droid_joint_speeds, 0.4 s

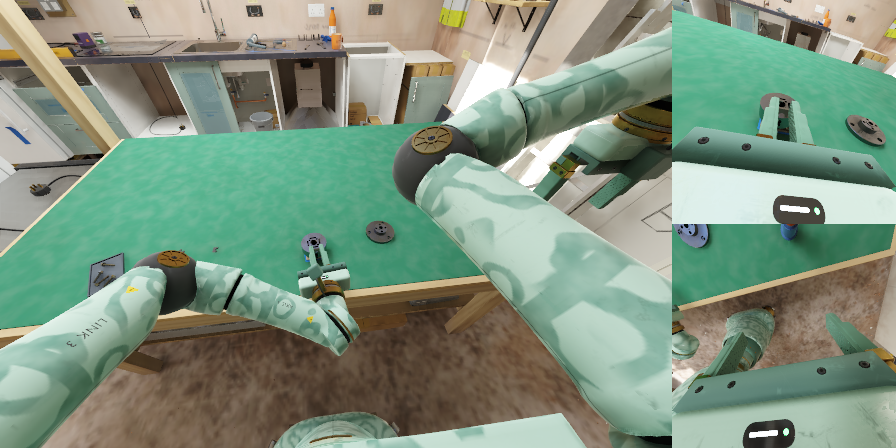R joints 98 -23 65 115 21 147 27, 395 -412 307, 0 0 -100, 0 -100 0, 110. L joints 73 2 -120 94 40 -137 -7, 509 3 75, 98 13 -15, 13 -99 0, 15. Torso joints 280. Base. Camera 168 -9 553, 67 -7 -74, -11 -99 0

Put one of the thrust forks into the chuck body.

[0.01, 0.00, 0.00, 0.00, -0.01, 0.00, 0.00, 0.00, 0.21, -0.09, -0.18, -0.32, -0.05, 0.52, -0.10, 1.00, -0.002, 0.000, 0.000, 0.000]
